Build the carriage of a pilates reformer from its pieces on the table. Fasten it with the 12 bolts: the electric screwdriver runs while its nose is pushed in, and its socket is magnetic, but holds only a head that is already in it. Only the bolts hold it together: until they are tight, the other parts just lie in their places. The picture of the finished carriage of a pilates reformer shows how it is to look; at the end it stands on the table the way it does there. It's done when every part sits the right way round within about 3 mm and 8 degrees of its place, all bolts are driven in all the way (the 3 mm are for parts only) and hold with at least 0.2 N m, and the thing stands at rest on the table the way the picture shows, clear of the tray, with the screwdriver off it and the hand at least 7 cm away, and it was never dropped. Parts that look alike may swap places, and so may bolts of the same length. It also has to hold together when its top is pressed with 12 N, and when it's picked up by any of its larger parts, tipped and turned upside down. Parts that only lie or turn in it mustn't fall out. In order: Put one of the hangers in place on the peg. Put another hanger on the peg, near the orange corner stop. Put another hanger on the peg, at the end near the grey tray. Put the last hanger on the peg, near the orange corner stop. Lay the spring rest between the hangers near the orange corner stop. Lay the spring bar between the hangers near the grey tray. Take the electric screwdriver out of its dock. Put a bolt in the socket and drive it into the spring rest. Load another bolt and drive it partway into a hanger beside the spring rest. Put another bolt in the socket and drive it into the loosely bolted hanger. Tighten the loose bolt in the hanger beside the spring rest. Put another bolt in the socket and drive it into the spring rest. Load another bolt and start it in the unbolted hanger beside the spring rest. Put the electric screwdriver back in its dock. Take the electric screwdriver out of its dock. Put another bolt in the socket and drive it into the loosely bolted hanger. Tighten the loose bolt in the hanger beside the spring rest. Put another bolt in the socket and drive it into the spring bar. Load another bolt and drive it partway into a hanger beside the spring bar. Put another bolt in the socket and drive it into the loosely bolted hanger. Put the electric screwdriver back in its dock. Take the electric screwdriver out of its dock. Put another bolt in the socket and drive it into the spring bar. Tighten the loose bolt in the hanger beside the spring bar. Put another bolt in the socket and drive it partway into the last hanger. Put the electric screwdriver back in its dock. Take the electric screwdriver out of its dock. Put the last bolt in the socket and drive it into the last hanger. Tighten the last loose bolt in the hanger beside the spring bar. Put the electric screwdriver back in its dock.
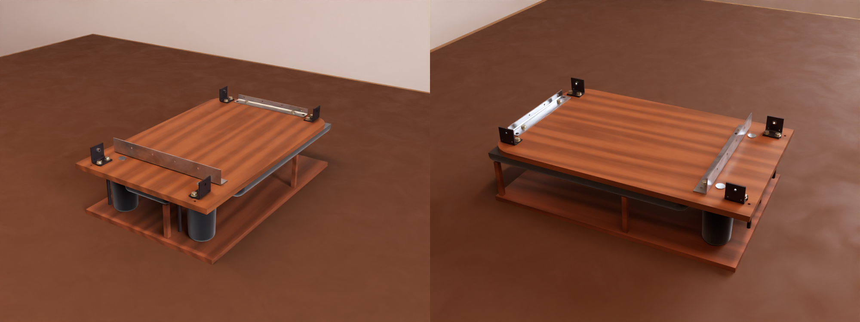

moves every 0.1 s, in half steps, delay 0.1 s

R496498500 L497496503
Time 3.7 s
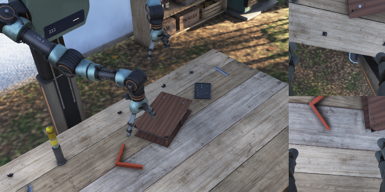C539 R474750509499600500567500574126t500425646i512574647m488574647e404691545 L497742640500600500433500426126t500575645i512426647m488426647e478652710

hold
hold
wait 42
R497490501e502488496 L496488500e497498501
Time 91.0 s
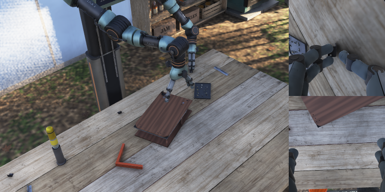C539 R518738545499600500577501564126t500425646i512574647m488574647e453678591 L549809696493578438508563577010t500513645i512485647m488487647e508698737

L496502509516500498500i500501499
L497502507516500498500
L497502507516500498500
L498502506512500498500
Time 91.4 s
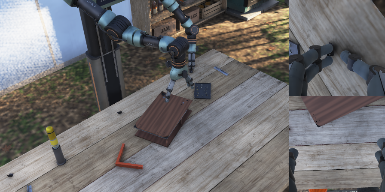C539 R518738545499600500577501564126t500425646i512574647m488574647e453678591 L549809698494584447509554584013t500515646i512484647m488485647e506696741

Li500503500
Lt500501500i500504499
L497500501503498499500
Li500504499
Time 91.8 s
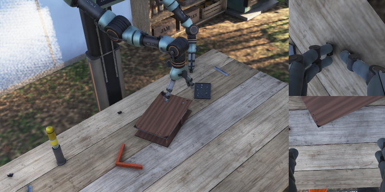C539 R518738545499600500577501564126t500425646i512574647m488574647e453678591 L549809699494586449509551586012t500514645i512485647m488486646e506696741

hold
Lt500502500i500504499
Li500504499
hold
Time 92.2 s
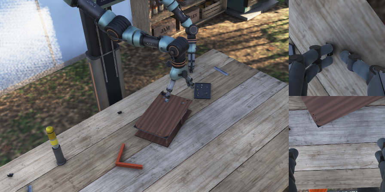C539 R518738545499600500577501564126t500425646i512574647m488574647e453678591 L549809699494586450509550586012t500515645i512485647m488486646e506696741

Lt500502501i500504499
hold
Li500504499m500499501
L500492500
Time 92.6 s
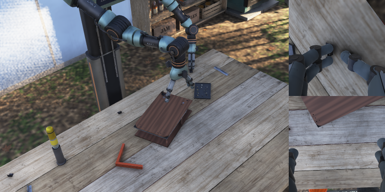C539 R518738545499600500577501564126t500425646i512574647m488574647e453678591 L549809699494586450509550586012t500515645i512486647m488486646e506696741

L499478502
L497466501500498500500t500500501i500504498
L494464498500494504500t500499500
L490470494504484512500t500506500i500493500m500492500
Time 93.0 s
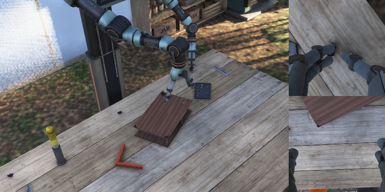C539 R518738545499600500577501564126t500425646i512574647m488574647e453678591 L549804699495587450507550586011t500516646i512489646m488486647e506691747

L483482489507468525500t500515499i500482501m500484499
L480492485510454534500t500517499i500479501m500483499
L479496487513448538500m500488500
L481498488515444537500
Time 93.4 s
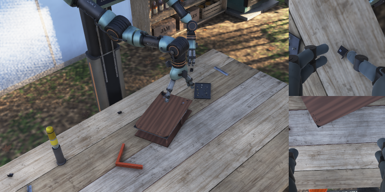C539 R518738545499600500577501564126t500425646i512574647m488574647e453678591 L546802696490588454475543587042t500531645i512472646m488471646e505690748

L481498488517442537500t500502500
L485496489517444533500
L487496490519442532500
L488498493520440530500
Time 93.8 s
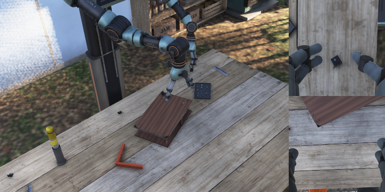C539 R518738545499600500577501564126t500425646i512574647m488574647e453678591 L543801694485590460432520570049t500534645i512467646m488468647e505691747

L490498494522440526500
L492496494522442524500
L493496495523440523500
L495496496524438521500
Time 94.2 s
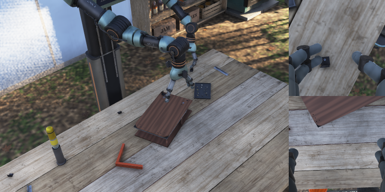C539 R518738545499600500577501564126t500425646i512574647m488574647e453678591 L541801693483593468406494534049t500534645i512467646m488468647e504693746

L496496498524438516500
L500494500523436514500
L502494501523436512500
L504494500522436509500
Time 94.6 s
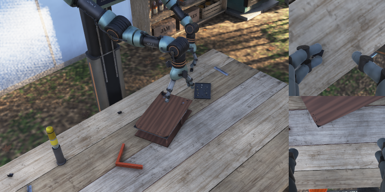C539 R518738545499600500577501564126t500425646i512574647m488574647e453678591 L541801693485596477403481485049t500534645i512467646m488468647e504693745

L504492500521434507500
L506492500520436504500
L508492501521434502500
L511490500520432499500
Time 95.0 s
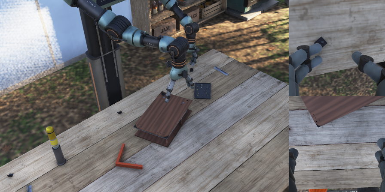C539 R518738545499600500577501564126t500425646i512574647m488574647e453678591 L543800693489598486423483439049t500534645i512467646m488468647e503694744

L511490500518432499500
L513490501515434495500
L513490501514438493500
L511490500511446494500
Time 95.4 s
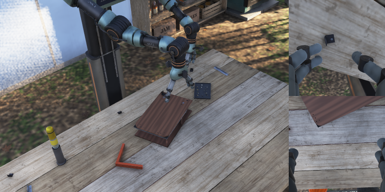C539 R518738545499600500577501564126t500425646i512574647m488574647e453678591 L546798693496600495463494407049t500534645i512467646m488468647e503695743

L509492499509458495500
L506494500506472496500
L502496501502488496500
hold
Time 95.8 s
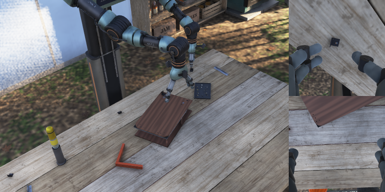C539 R518738545499600500577501564126t500425646i512574647m488574647e453678591 L549797693500600500490500401049t500534645i512467646m488468647e502696742

hold
hold
hold
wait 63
L496500498500502500500t500494500i500506500m500507500
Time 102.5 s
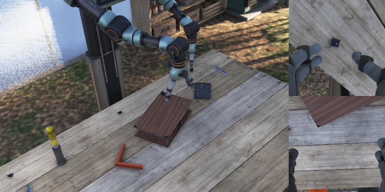C539 R518738545499600500577501564126t500425646i512574647m488574647e453678591 L549797693501600500490500401049t500534645i512467646m488468647e502696742

L496506494500508500500t500488500i500512500m500512500
L493512491500512500500t500488500i500512500m500512500
L494514489500514500500t500499500i500501500m500502500
L494514489500514500500t500497499i500502499m500504499
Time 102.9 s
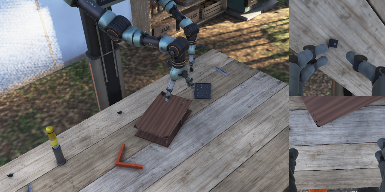C539 R518738545499600500577501564126t500425646i512574647m488574647e453678591 L548799691501600500482500402028t500523645i512478646m488478647e501698739

L493514491500512500500t500497499i500503499
L493514491500512500500m500504499
L494514493500512500500i500502500
L494516493501510498500
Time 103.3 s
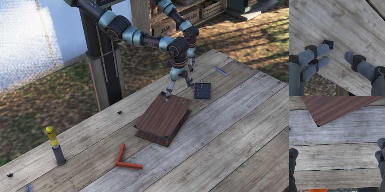C539 R518738545499600500577501564126t500425646i512574647m488574647e453678591 L547803689500600500472500404023t500521644i512480646m488481646e500701736

L495520496501506498500t500499500i500501500
L498520499
L498518504
L501514509t500499500m500501500
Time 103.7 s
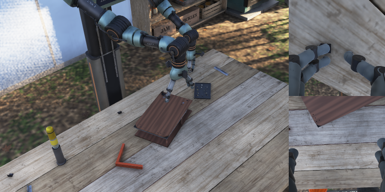C539 R518738544499600500577501564126t500425646i512574647m488574647e453678591 L547808689501600500470500405022t500520644i512481646m488482646e499703732

L503506514
L503502519
L501502518i500501500m500501500
L501504518
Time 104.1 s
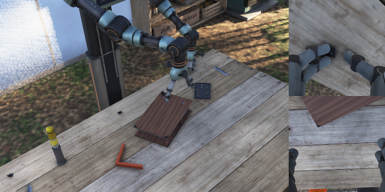C539 R518738545499600500577501564126t500425646i512574647m488574647e453678591 L548809692501600500470500405020t500519644i512481646m488483646e500702733

L503506519
L502504516t500499500
L503496514
L501492513
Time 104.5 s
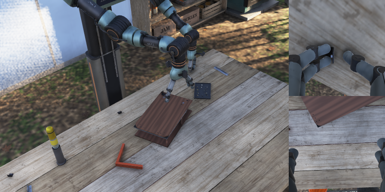C539 R518738545499600500577501564126t500425646i512574647m488574647e453678591 L549810696501600500470500405019t500519644i512482646m488483646e501701734

L501494507i500501500m500501500
hold
hold
Lt500499500
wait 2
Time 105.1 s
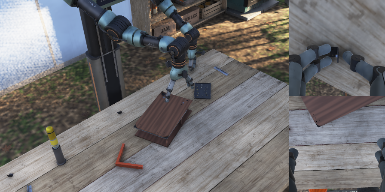C539 R518738545499600500577501564126t500425646i512574647m488574647e453678591 L549810697501600500470500405018t500518645i512482646m488484646e501701735

Lm500501500
Li500501500
hold
Lt500502501i500499501m500498501
Li500499501m500497501
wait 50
L496498500500498500500
L496498498500494500500
L496496498500492500500t500496500i500505500m500505500
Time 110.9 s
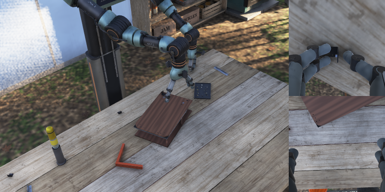C539 R518738545499600500577501564126t500425646i512574647m488574647e453678591 L549810697501600500472500404020t500519645i512482646m488482647e501701735

hold
L498498499t500496500i500505500m500505500
Lt500496500i500505500m500505500
Lt500496500i500505500m500505500
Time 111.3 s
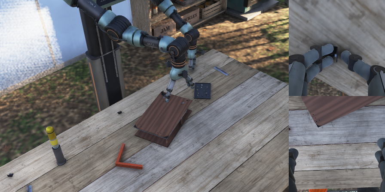C539 R518738545499600500577501564126t500425646i512574647m488574647e453678591 L549810696501600500474500403010t500514645i512488647m488488647e501701735

Lt500496500i500505500m500505500
Lt500496500i500505500m500505500
Lt500496500i500505500m500505500
Lt500496500i500504500m500504500
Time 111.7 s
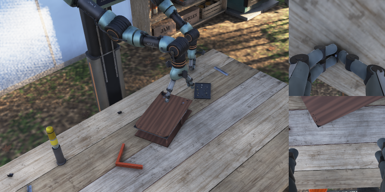C539 R518738545499600500577501564126t500425646i512574647m488574647e453678591 L549810696501600500474500403000t500510645i512493647m488493647e501701735

Lt500499499i500501499m500502499
L497498501t500497498i500502498m500502498
hold
Lt500496499i500504499m500503499
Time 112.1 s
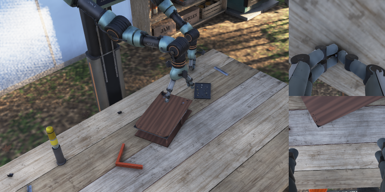C539 R518738545499600500577501564126t500425646i512574647m488574647e453678591 L549810696501600500474500403000t500509645i512493646m488494646e501701735

hold
hold
hold
Li500503499
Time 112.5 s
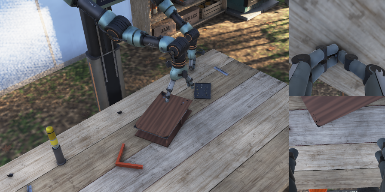C539 R518738545499600500577501564126t500425646i512574647m488574647e453678591 L549810696501600500474500403000t500509645i512494647m488494647e501701735

hold
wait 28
L498492499
L496476498
L496464488500508500500
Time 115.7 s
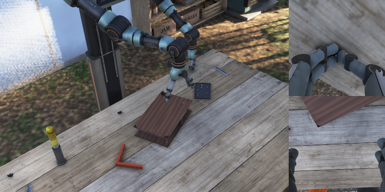C539 R518738545499600500577501564126t500425646i512574647m488574647e453678591 L549808696501600500474500403000t500509645i512494647m488494647e501700736

L499458467500526500500
L499456444500544500500
L501458425500558500500
L502458412500566500500
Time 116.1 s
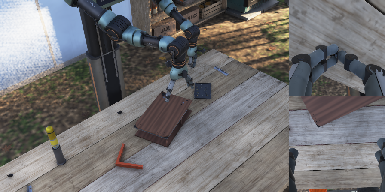C539 R518738545499600500577501564126t500425646i512574647m488574647e453678591 L549800687501600500451500413000t500509645i512494647m488494647e501701735

L499460409500568500500
L497464412500566500500
L499468413500566500500
L498468410500568500500
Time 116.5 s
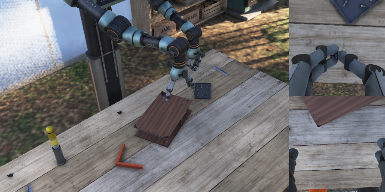C539 R518738544499600500577501564126t500425646i512574647m488574647e453678591 L549792667501600500415501448000t500509645i512494647m488494647e499707722

L498468410500566500500
L500470411500566500500
L500470411500568500500
L500472411500568500500
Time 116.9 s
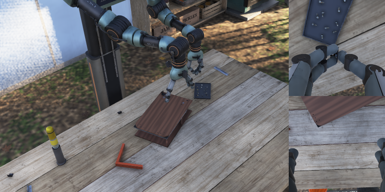C539 R518738545499600500577501564126t500425646i512574647m488574647e453678591 L550785648501600500400501496000t500509645i512494647m488494647e498711704

L499476413500566500500
L497480423500558500500
L498488443500544500500
L497496464500528500500
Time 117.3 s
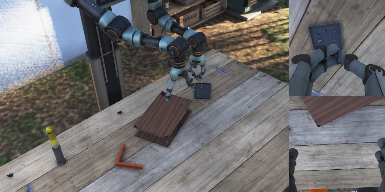C539 R518738544499600500577501564126t500425646i512574647m488574647e453678591 L550781630500600500409500541000t500509645i512494647m488494647e498712689

L497498486498512499500
hold
L499498502500500500500
Lt500496498
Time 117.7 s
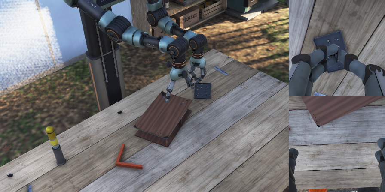C539 R518738544499600500577501564126t500425646i512574647m488574647e453678591 L549781627500600499413501549000t500509645i512494647m488494647e498711687

hold
L497498501
hold
hold
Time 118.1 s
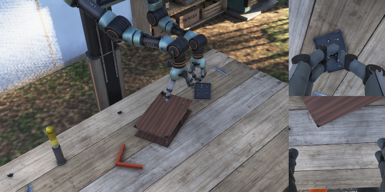C539 R518738544499600500577501564126t500425646i512574647m488574647e453678591 L550781627500600500413500549000t500509645i512494647m488494647e498711687

B500499500
B500494500
B500485500
B500475500
B500466500
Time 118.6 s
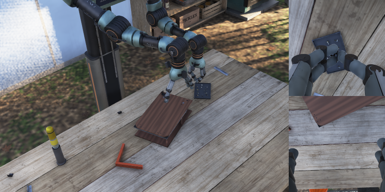C539 R516738543499600500577501564126t500425646i512574647m488574647e449678587 L547781625500600499413500549000t500509645i512494647m488494647e493711683

B500459500
B500451500
B500445500
B499440500
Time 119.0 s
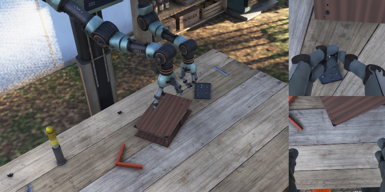C539 R500738529499600500577501564126t500425646i512574647m488574647e432678574 L531781611500600500413500549000t500509645i512494647m488494647e477711670

B499436500
B500434500
B500433500
B500431500
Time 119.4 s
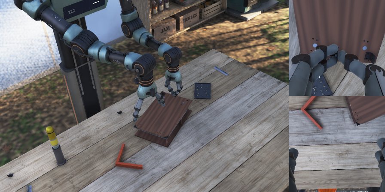C539 R478738511499600500577501564126t500425646i512574647m488574647e410678555 L509781594500600500413500549000t500509645i512494647m488494647e455711651

B500434500
B500437500
B500441500
B500445500
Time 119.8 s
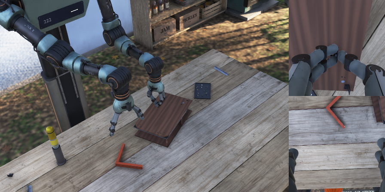C539 R455738493499600500577500564126t500425646i512574647m488574647e388678538 L487781575500600500413500549000t500509645i512494647m488494647e433711633

B499451500
B499459500
B500467500
B500476500
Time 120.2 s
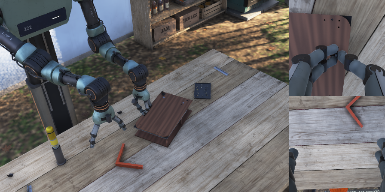C539 R439738480500600500577500564126t500425646i512574647m488574647e374678526 L471781562501600500413501549000t500509645i512494647m488494647e419711622

B500485500
B500494500
hold
hold
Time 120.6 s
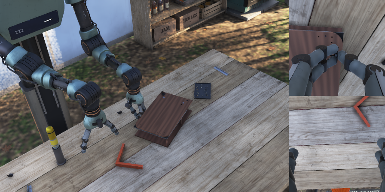C539 R435738476499600500577500564126t500425646i512574647m488574647e371678523 L467781558500600500413500549000t500509645i512494647m488494647e416711619

hold
hold
hold
hold
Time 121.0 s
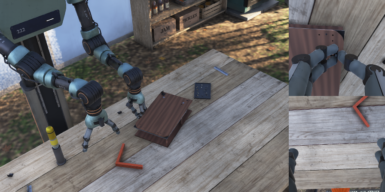C539 R436738477499600500577501564126t500425646i512574647m488574647e371678523 L467781559500600500413500549000t500509645i512494647m488494647e416711619

hold
hold
hold
hold
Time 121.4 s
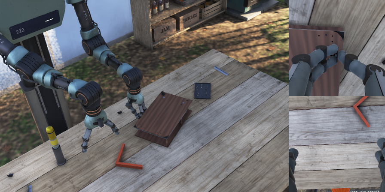C539 R436738477499600500577501564126t500425646i512574647m488574647e371678523 L467781559500600500413500549000t500509645i512494647m488494647e416711619

Li500504498
hold
hold
Li500503499
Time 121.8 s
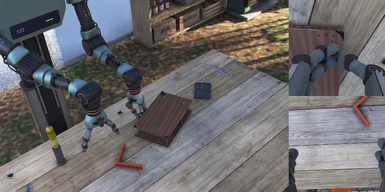C539 R436738477499600500577501564126t500425646i512574647m488574647e371678523 L467781559500600500413500549000t500509645i512494647m488494647e416711619

hold
hold
hold
hold
